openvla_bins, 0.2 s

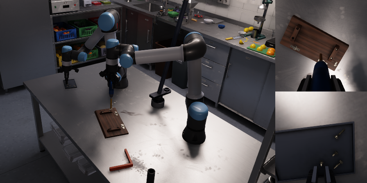R -585 -86 2284, -12 88 47, 23 48 -85, 10. L -169 -47 1795, -7 87 49, -75 -37 56, 32. Camera 1892, 5 -87 -50

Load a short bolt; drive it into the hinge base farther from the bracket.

126 128 128 133 137 122 39 128 128 128 128 128 128 67
